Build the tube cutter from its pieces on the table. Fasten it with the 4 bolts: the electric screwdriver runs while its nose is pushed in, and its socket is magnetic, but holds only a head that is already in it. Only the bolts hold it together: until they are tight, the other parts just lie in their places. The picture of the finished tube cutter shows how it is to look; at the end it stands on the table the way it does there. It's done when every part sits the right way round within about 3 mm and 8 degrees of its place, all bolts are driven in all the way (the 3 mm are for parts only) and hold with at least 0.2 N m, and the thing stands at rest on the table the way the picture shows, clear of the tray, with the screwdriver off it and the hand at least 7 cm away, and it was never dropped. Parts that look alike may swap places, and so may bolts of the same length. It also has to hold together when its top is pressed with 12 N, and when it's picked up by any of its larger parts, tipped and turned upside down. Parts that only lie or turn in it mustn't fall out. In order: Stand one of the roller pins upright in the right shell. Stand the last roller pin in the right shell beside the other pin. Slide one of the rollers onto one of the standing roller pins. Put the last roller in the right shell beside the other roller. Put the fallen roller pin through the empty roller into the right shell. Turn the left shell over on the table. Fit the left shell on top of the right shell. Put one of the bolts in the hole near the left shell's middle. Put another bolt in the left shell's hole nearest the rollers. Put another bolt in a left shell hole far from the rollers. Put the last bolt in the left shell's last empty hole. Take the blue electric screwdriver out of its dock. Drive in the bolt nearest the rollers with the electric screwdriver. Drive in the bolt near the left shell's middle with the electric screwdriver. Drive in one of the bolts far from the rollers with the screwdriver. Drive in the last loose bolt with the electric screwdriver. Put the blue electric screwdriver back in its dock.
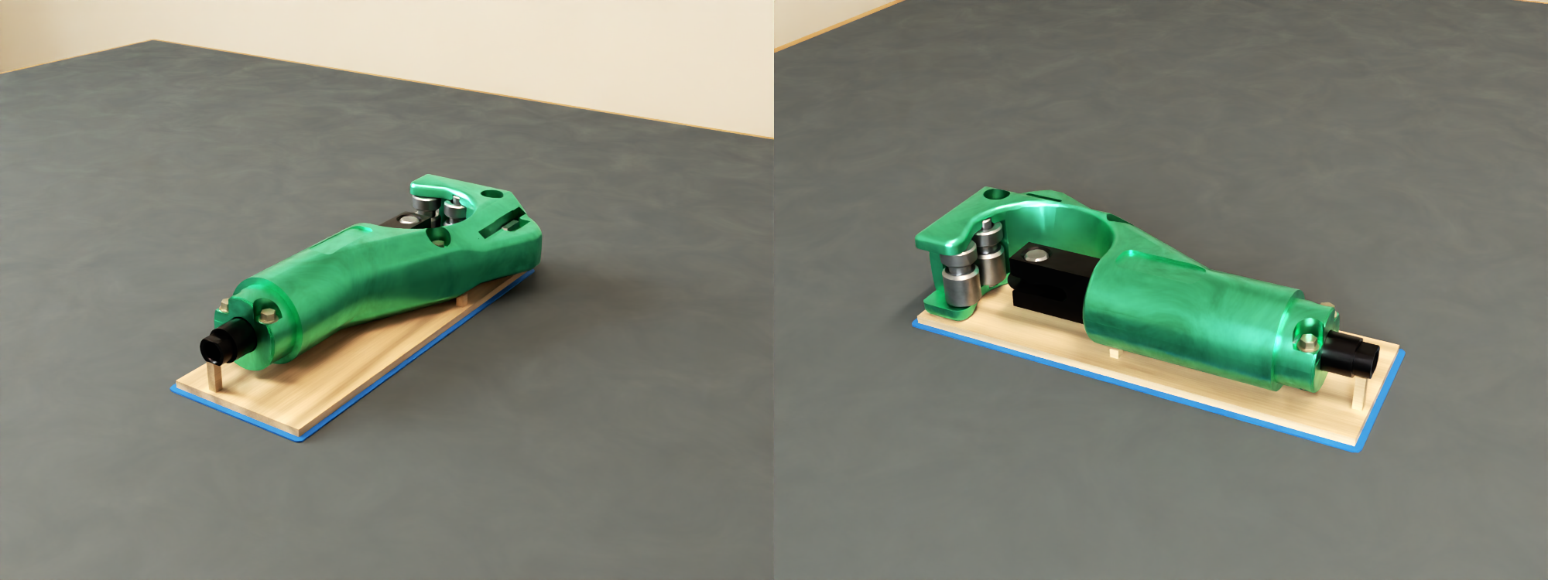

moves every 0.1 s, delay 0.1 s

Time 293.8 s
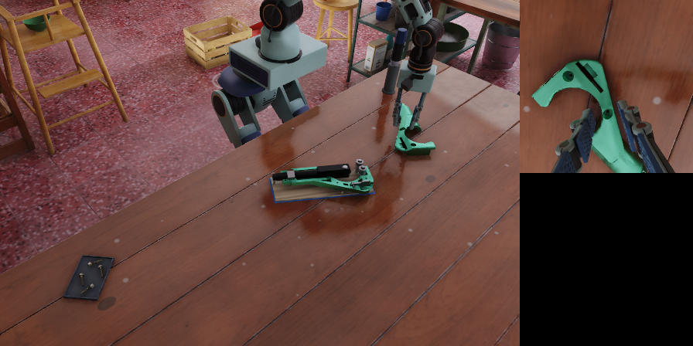C542 R611703532500600500406501534032e560571570

R500510500
R500515500501501500500
R499518500
R500517500
R500514501
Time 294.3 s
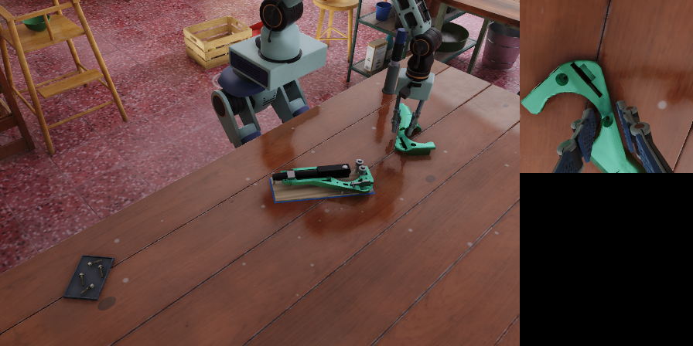C542 R611710532500600501406500535032e564575567

R500510501
R500506500e501503495
hold
hold
R500500500500500500467
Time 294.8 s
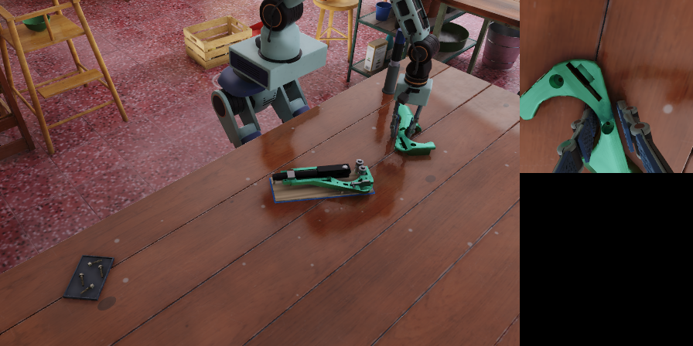C542 R611713532500600501406500535032e564576566

hold
hold
hold
hold
hold
